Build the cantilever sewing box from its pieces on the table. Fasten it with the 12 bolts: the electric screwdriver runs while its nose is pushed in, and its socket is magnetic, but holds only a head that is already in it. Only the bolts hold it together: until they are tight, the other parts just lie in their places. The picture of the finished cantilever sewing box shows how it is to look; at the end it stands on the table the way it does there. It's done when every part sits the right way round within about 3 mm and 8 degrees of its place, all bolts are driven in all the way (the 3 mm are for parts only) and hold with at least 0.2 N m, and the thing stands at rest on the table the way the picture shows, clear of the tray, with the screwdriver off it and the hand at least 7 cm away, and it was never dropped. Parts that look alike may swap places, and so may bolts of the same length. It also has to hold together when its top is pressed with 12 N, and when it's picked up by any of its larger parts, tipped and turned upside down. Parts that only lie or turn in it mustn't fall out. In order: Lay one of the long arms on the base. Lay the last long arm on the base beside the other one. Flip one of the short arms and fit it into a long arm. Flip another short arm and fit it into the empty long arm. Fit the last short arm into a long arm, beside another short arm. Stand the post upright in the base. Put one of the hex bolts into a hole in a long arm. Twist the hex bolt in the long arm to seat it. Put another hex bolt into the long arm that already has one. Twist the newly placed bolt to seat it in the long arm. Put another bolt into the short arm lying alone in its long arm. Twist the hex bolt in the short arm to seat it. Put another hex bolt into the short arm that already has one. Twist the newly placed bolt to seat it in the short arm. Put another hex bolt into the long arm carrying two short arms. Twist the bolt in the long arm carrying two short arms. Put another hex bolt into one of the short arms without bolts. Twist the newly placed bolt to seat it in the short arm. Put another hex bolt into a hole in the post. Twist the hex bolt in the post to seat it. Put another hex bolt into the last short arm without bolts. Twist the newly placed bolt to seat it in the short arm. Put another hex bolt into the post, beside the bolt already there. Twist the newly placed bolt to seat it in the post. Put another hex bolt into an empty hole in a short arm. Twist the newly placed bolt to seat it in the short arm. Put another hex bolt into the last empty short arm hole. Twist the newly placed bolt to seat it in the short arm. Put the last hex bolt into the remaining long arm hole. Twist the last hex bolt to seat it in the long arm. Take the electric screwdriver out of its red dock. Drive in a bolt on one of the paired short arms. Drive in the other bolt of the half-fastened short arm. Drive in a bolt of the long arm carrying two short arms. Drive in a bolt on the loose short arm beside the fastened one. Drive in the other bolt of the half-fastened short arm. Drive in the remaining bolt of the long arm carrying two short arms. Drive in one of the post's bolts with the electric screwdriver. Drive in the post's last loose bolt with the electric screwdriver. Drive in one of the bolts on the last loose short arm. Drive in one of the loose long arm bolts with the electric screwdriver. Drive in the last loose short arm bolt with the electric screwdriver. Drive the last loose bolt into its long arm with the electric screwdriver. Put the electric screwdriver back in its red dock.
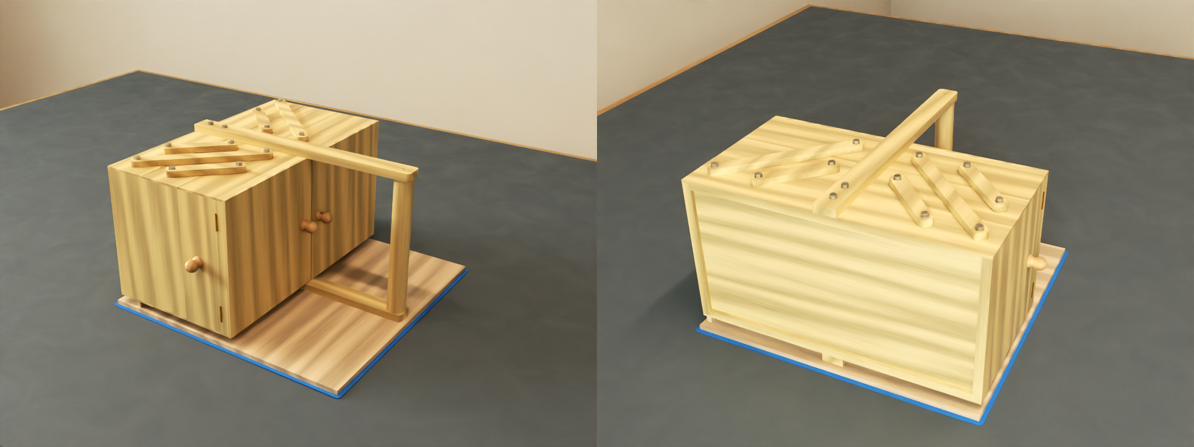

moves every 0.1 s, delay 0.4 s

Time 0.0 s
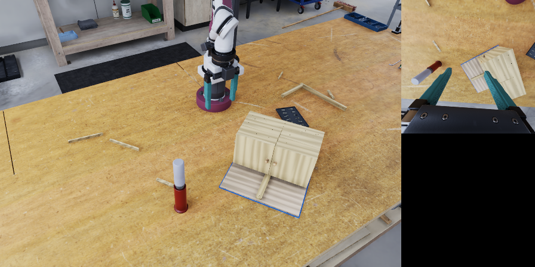C542 R516646449500600498586501551080

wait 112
R495499502
R486498506499499500490
R475503510498496501500
R466511514499491501481
R461516516501489501500
R459520517501489502480
R459522518501490502500
R459523520501491501483
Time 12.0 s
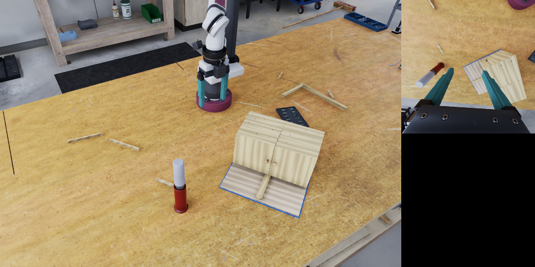C542 R508647452500600496583502555063

R460524521502491501500
R461525521502492501496
R462525521501493501500
R462525522501494501495
R463526523502494501500
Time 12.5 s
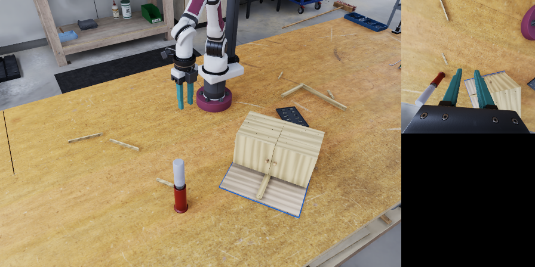C542 R488657461500600497572502569029

R463527522501494501500
R464527522501494500500
R465527523501494500500
R465528525500494501500
R465529525500494501500
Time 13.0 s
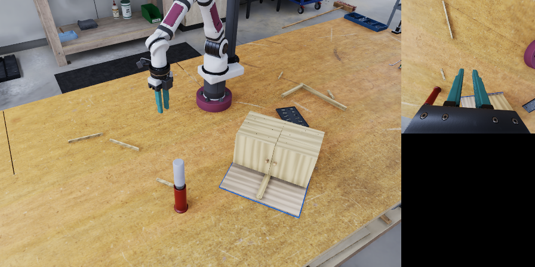C542 R465673474501600499562500579020

R466529525500494501500
R467529526499494502500
R468531526499493502500
R469532525499492502500
R471531523500493502500
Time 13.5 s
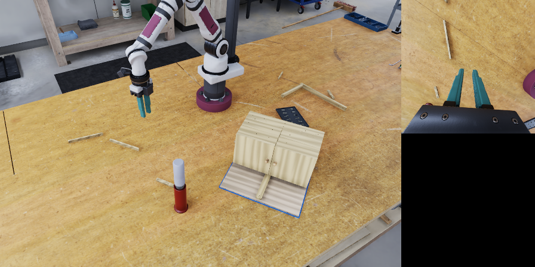C542 R448687486502600500553499585020

R475530521500495501500
R481526517
R488520511501499500500
R494512505
R498505502
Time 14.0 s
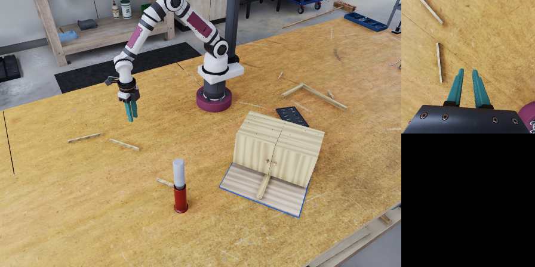C542 R431704499501600498542501591020

hold
hold
hold
hold
hold
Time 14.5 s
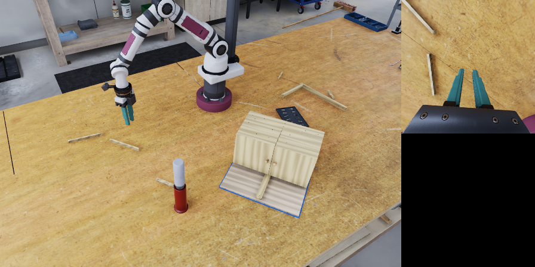C542 R425713504502600498540501592020

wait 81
R499500496500500500505
R499499486
R499498474500499501520
R499498462
R499501456
R499505459
R499509469
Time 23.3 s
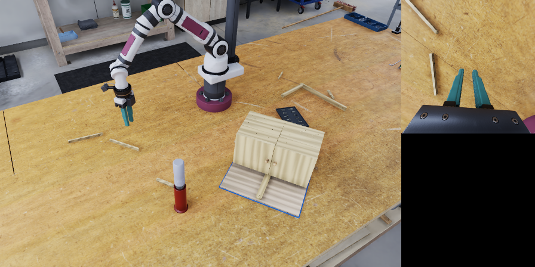C542 R425713502502600499540501592021

R499512483
R499513493
R500511498
R501507501
R501503504
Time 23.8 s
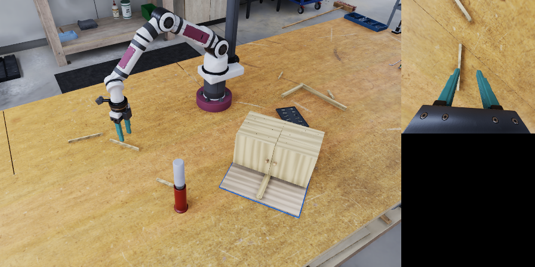C542 R424714481501600500539500592040

R502500506500500499500
R502498506
R502496504
R501492501
R496490500
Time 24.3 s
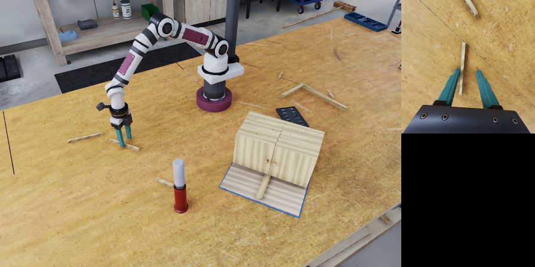C542 R425719480501600499539501592040

R487492501
R481493503
R481494504
R485496503
R492498501
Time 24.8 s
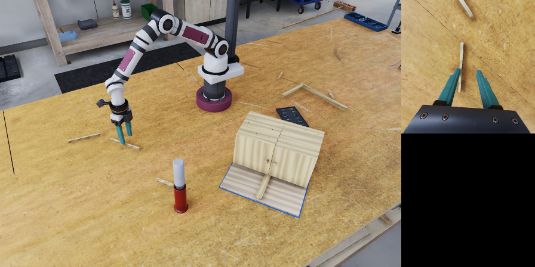C542 R425716482502600499539501592040

hold
hold
hold
hold
hold
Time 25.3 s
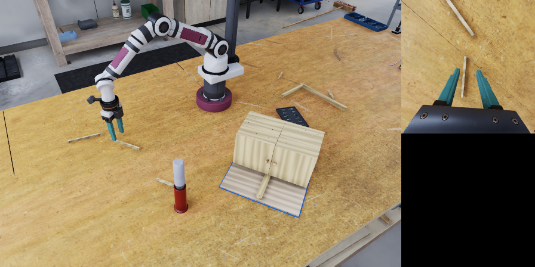C542 R416713483502600499539500592040

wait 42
R506500498
R515501495
R519504493
R517508494
R512511497500501500500
R505512499
R501509501
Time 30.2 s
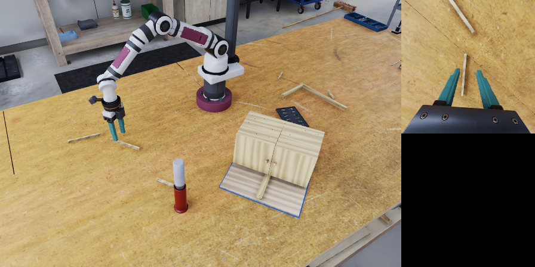C542 R419713482502600499539500592040

R501504503
R502500505
R503498506
R503498506
R502498506
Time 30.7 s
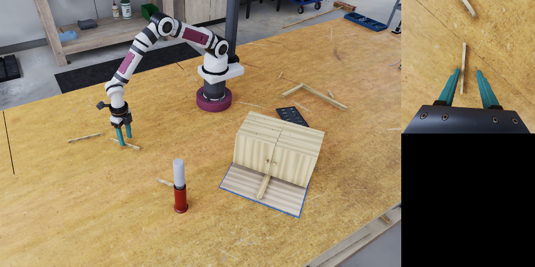C542 R425718481502600499540500592040

R502496504
R500492501
R494491500
R484493501
R479494501
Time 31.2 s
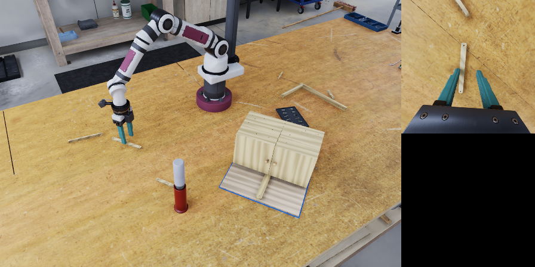C542 R426718484501600499540501592040

R480495501
R486497501
R493498500
hold
hold
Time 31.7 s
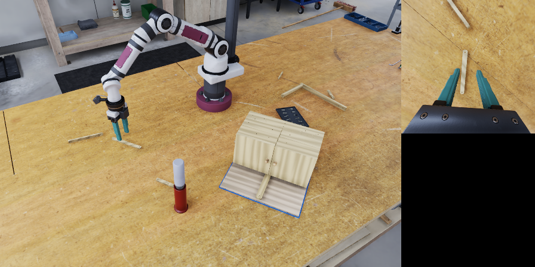C542 R420714484502600499540500592040

hold
hold
hold
hold
hold
hold
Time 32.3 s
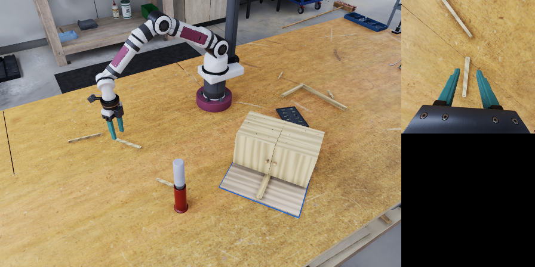C542 R417713484502600499540501592040

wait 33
R500500500500500500481
R505505497
R511511492
R511513492
R508513495
R504511497
R502508498
R500505499
hold
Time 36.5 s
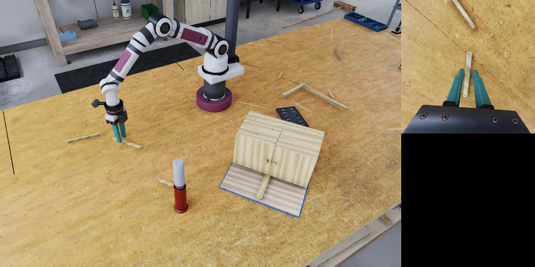C542 R420718482502600499540500592021

hold
R500500501500501500479
hold
R500500500500500500500
hold
hold
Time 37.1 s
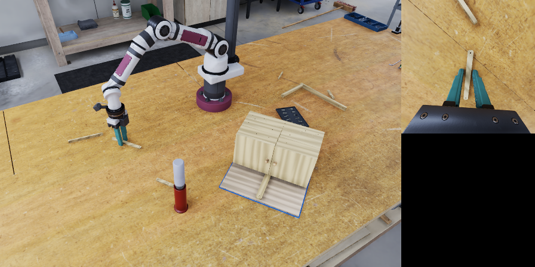C542 R421721481502600499540501592021

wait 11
R500495500
R501485500499500501500
R503474498498500502500
R505465495498500503500
R511460490498500503500
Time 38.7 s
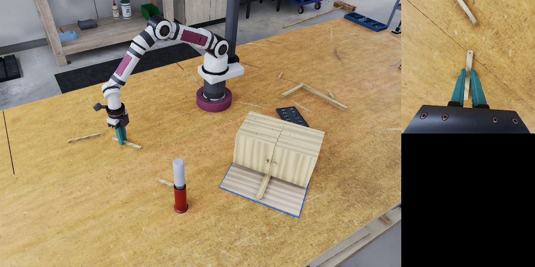C542 R421721481502600499540501591011

R518458485497501503500
R524460481496503502500
R529464478496505501500
R533469476496507500500
R536473475496508500500
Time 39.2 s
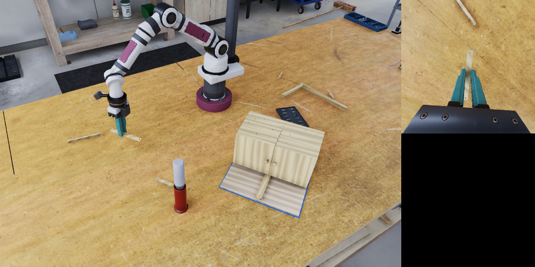C542 R423708480497600495540505591011

R539476475496509499500
R541480476497509497500
R543482477497508497500
R545484479497508497500
R546487482497508496500
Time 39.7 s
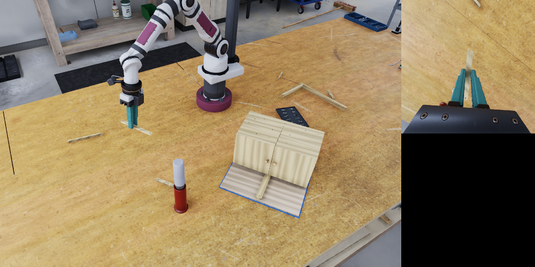C542 R440686467491599488549515586011

R548489484497508496500
R550490487498508496500
R550491489499508495500
R551493492499507495500
R552493495500507495500
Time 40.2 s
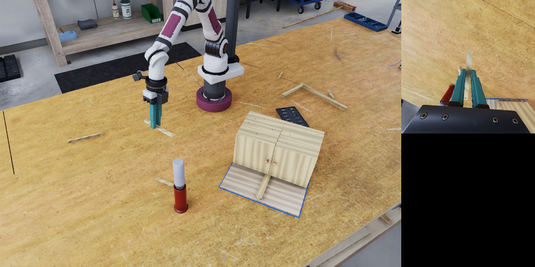C542 R464676455492598484563517576011

R552494497500508495500
R553496499501508495500
R553498502502508495500
R553499505502509495500
R552500508502509495500
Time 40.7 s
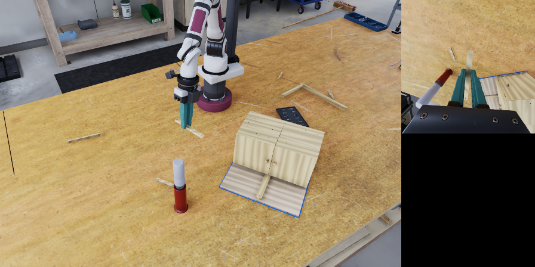C542 R489672451495598482573516567011

R551502511503510495500
R550504514504511496500
R550505517504511496500
R548507519505511497500
R544509521506510498500
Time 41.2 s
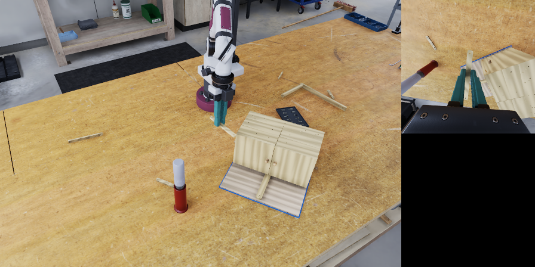C542 R520670452499599485585509553011

R536511519506507499500
R525513515506503500500
R515513510504501500500
R507512504
R502508501
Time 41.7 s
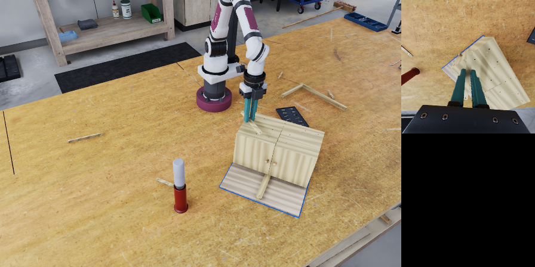C542 R543673460500600492593503536011

R500503501501500500500
R500501500
hold
hold
hold
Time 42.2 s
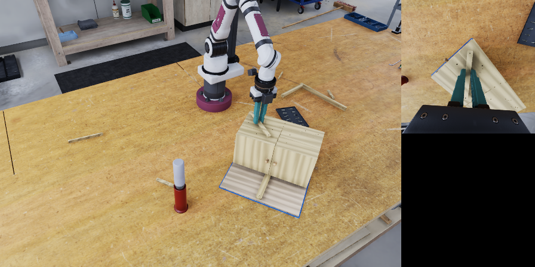C542 R553679466500600498595501532011

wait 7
R501500500
R502501501
hold
R500501500
R500501500
hold
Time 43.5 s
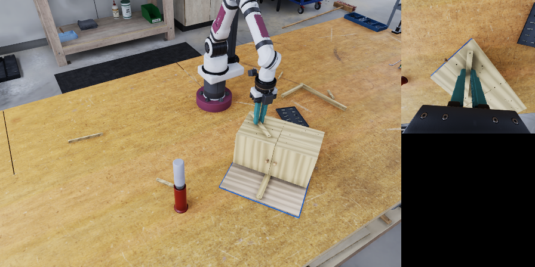C542 R553679466500600499595501532011

R500501500
R500501500
hold
R500501500
hold
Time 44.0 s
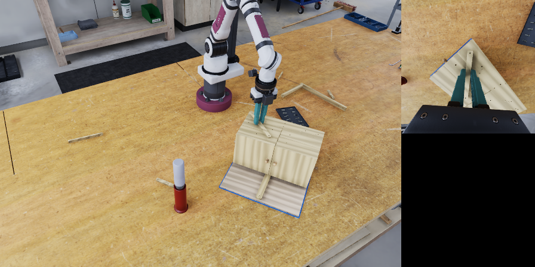C542 R553680466500600499595501532011

R500500500500500500514
R500500500500500500507
hold
hold
hold
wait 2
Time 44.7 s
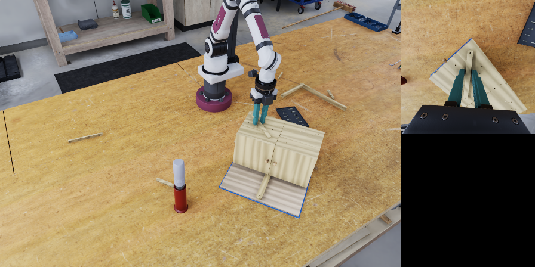C542 R553681466500600499595501532025

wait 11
R500496501
R499492503
R498493508
R496497514
R495498515
R496499513499500500488
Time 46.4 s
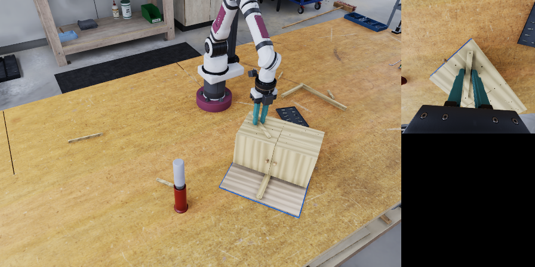C542 R553680467500600499595501532018

R498500508
R499501502
R499502500
R500503500
R500503500
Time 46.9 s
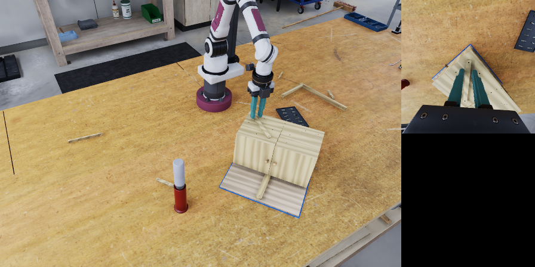C542 R551678473500600498595501532018

R500502500
R500502500
R500503500
hold
hold
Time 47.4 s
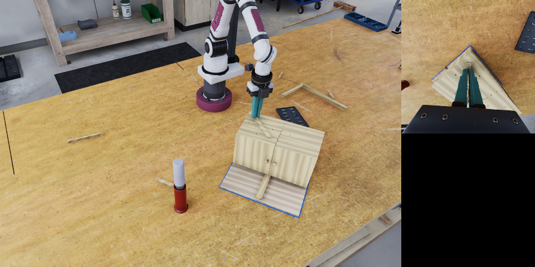C542 R551679474500600498595501532003

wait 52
R500499499
R499490498499501499500
R493482492498504499500
R481481480496508499500
R470485471496513499506
R463489467497516499500
R458492467497516500500
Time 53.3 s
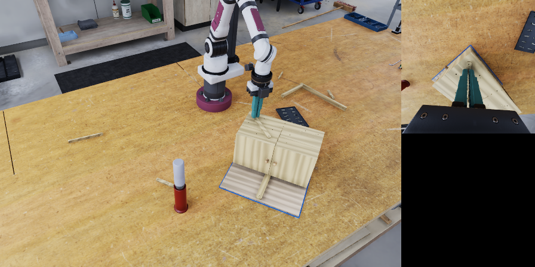C542 R551677473501600497595500531003

R455494469498516501500
R453497472498517501506
R451499475498517501500
R449500478499516501500
R448501481499516502500
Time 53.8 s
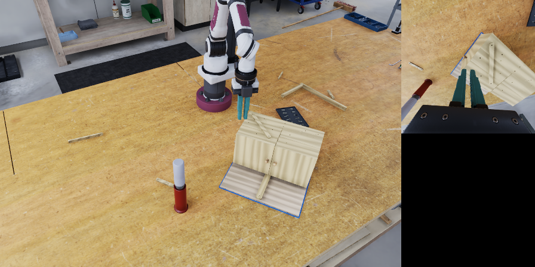C542 R537670460502600492599499511008

R447502484498515502506
R446503487498515501500
R445504490499515501500
R445505494500515502500
R445506497499514502500
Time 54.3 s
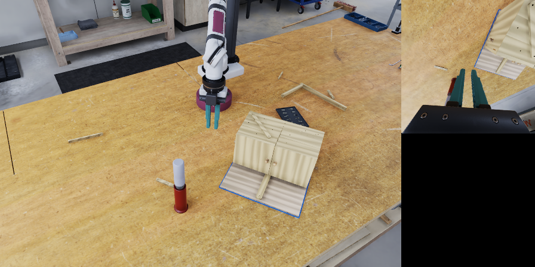C542 R507669445499600490597499477014

R445507499499514501500
R445508502500514501500
R445509505500514501500
R446511508499513501500
R446512510499513502500
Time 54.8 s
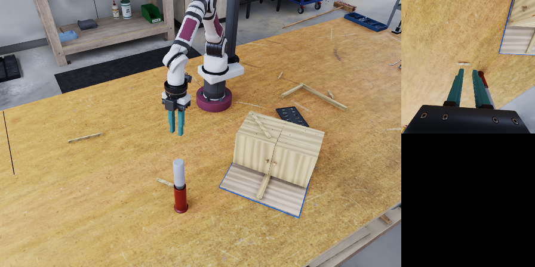C542 R478671440495599490587499451020

R447513512500513502500
R448514514500513501500
R450516517500513501500
R451519519500512501500
R453521520501512501500
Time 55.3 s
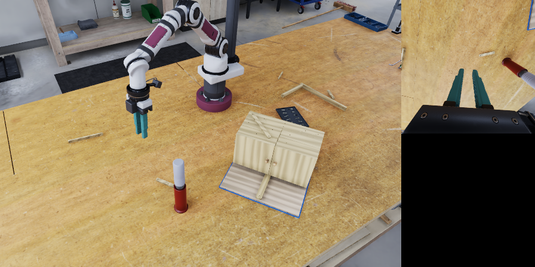C542 R448676443493599491572499431020

R455523521501512500500
R458527522500511500500
R461533522501509500500
R467537520501508500500
R475540516501506500500
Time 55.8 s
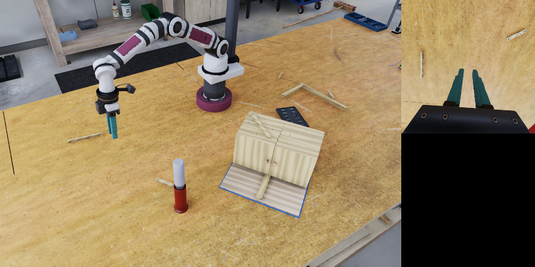C542 R423684451492599493556499417020

R483538511501504500500
R490530506501503500500
R495520502
R498509500
hold
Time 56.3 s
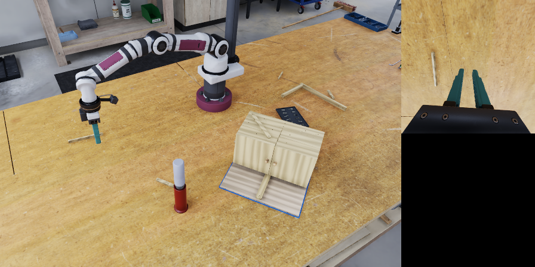C542 R402703463493600497539500408020

hold
hold
hold
hold
hold
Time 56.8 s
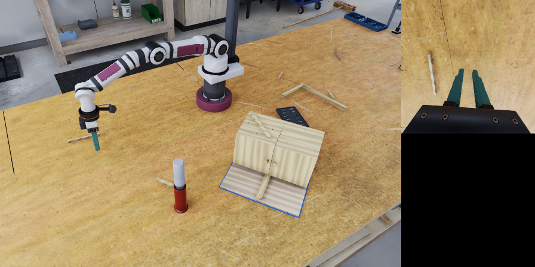C542 R399712465493600498537501407020

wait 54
R497500503500500500510
R490498511
R481497520499500501520
R472498528499500503500
R469501531499500503500
R472505528499500503500
R479509521
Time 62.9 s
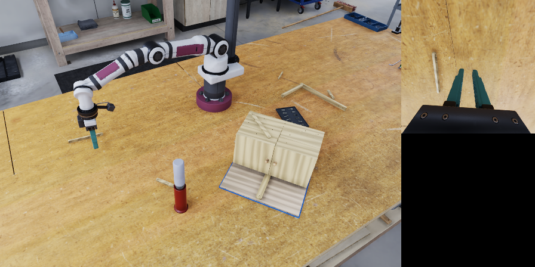C542 R396712468493600498537500407027

R489512510
R496512502
R499510500
R501507498
R502502495
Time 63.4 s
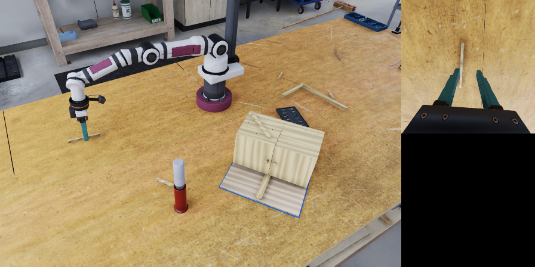C542 R382714482489599496537500407040

R502499494
R502498494
R502498494
R502497495
R501496498
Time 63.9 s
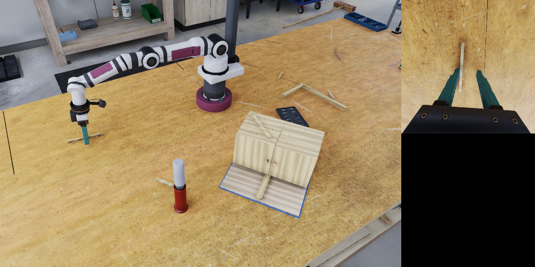C542 R383718481489599496537500407040

R501494501
R502493503
R505495505
R509496508
R512496511
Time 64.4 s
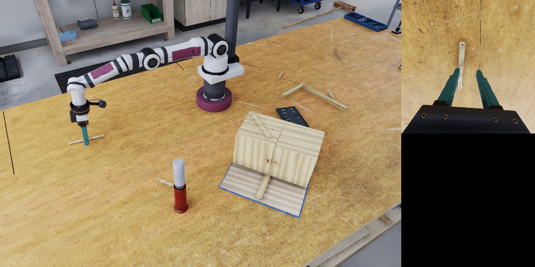C542 R383717479489599496537501407040

R513495511
R511496509
R508497507
hold
hold
